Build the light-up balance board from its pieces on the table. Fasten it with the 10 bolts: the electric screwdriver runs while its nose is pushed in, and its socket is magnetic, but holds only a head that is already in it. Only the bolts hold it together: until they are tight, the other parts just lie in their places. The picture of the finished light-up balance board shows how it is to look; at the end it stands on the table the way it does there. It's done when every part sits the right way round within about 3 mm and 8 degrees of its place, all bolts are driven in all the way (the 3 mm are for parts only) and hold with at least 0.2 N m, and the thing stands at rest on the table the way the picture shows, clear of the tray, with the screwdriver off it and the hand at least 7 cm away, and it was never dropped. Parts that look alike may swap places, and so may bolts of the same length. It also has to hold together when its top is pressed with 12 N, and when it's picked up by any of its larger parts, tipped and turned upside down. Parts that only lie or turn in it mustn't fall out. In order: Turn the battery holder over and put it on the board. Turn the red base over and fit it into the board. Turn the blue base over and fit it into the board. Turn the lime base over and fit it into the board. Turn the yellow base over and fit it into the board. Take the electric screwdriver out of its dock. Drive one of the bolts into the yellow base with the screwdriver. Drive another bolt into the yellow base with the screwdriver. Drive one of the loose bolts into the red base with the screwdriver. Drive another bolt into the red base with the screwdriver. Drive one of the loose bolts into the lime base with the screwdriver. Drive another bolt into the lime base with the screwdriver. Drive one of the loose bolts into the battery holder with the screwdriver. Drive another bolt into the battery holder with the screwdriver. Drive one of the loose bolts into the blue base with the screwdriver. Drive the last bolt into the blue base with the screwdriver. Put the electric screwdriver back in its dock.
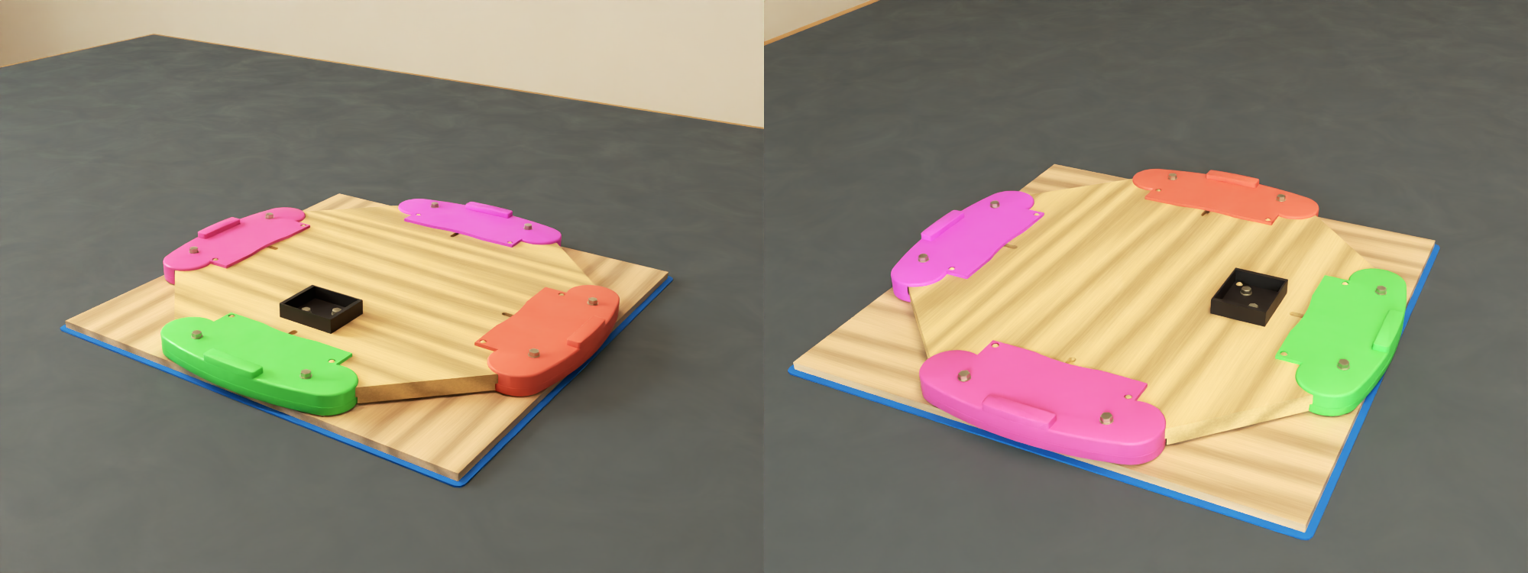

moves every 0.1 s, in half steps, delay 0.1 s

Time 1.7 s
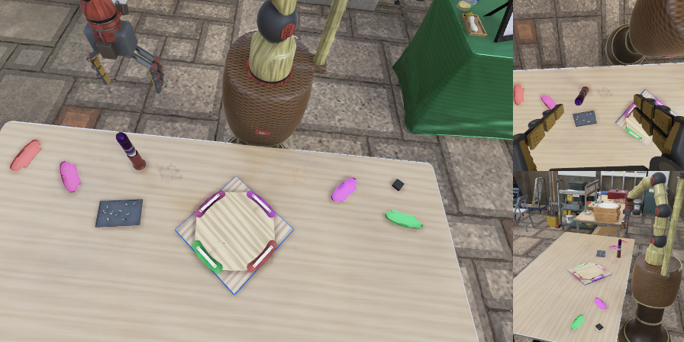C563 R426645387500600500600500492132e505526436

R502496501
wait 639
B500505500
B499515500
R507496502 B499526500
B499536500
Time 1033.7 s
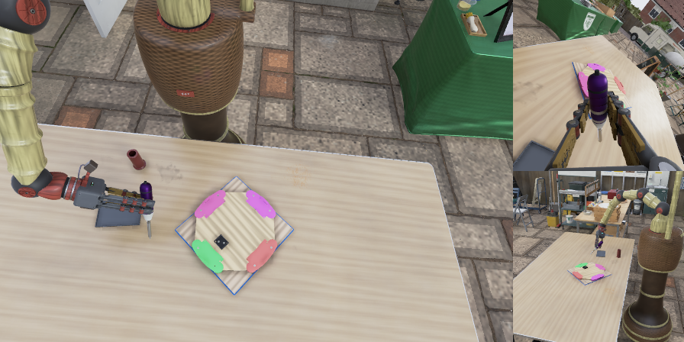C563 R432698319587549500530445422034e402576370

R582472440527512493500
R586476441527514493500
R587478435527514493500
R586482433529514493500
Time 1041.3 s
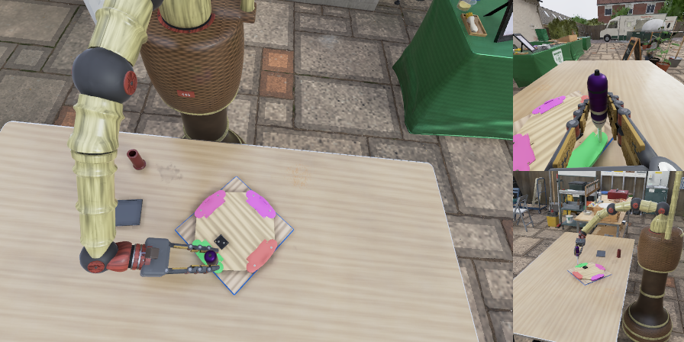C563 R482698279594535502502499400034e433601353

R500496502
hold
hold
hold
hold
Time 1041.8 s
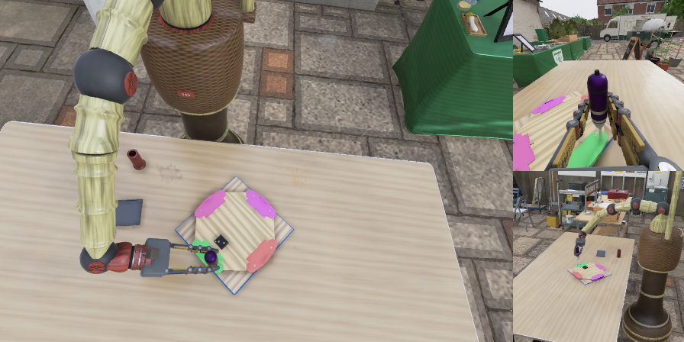C563 R482698278594535502502500400034e433602353

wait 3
R499498504
R499500504
R499502504
R499502502
R501504504
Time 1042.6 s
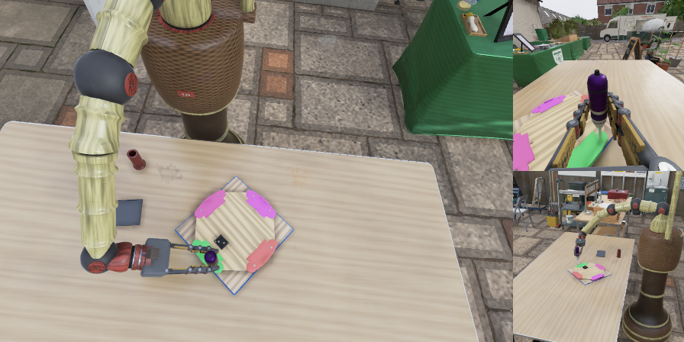C563 R482699278594535502502499400034e433603354

R501506504
hold
R501504504
hold
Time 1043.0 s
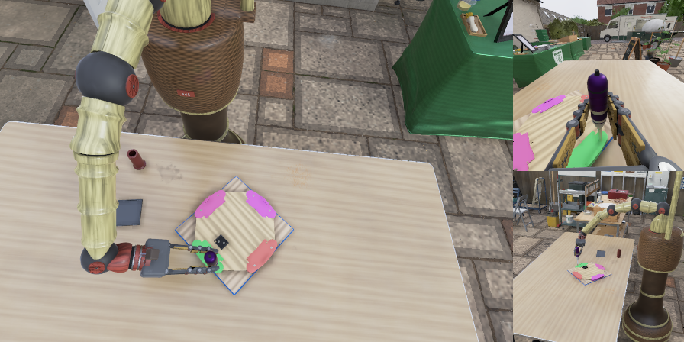C563 R482699278594535502502500400034e433604354

hold
R501504504
hold
hold
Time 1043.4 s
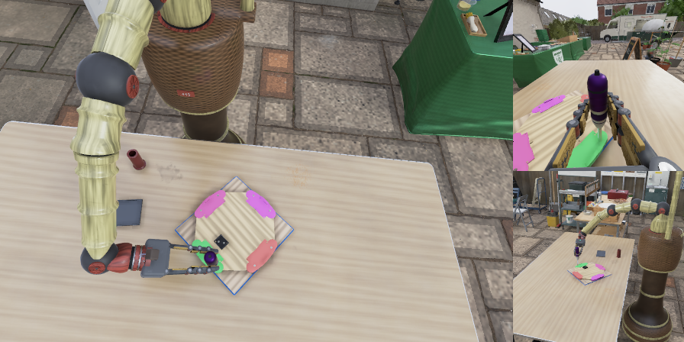C563 R482700278594535502503500400034e433605354

R503502505
hold
hold
hold
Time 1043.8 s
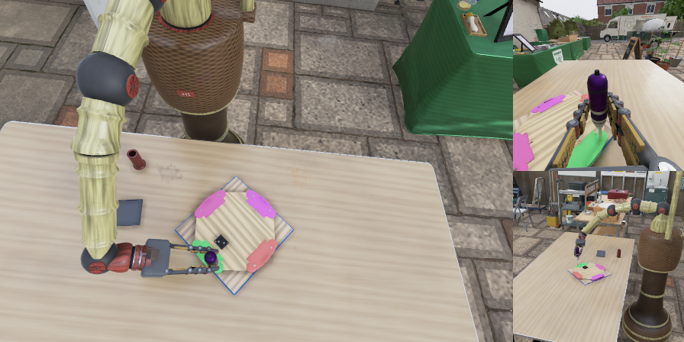C563 R482700278594535502502500400034e433604354

R501504504
hold
hold
hold
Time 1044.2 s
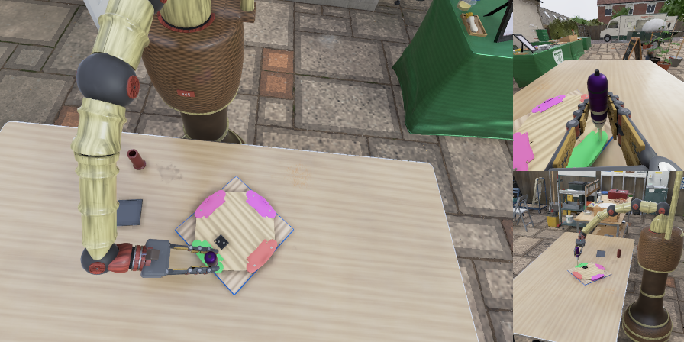C563 R482700278594535502503500400034e433605354

hold
hold
hold
hold
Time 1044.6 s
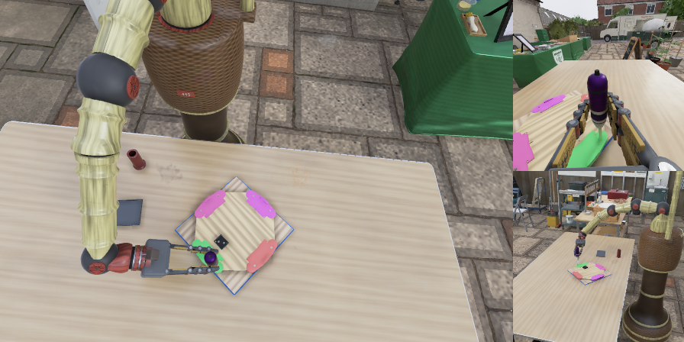C563 R482700278594535502503500400034e433605354

hold
hold
hold
hold
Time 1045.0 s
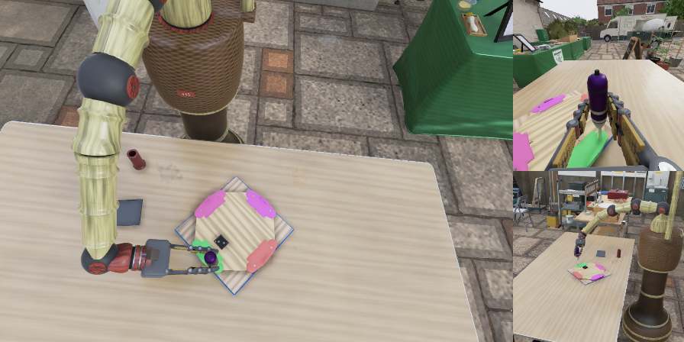C563 R482700278594535502503500400034e433605354

hold
R501504504
hold
hold
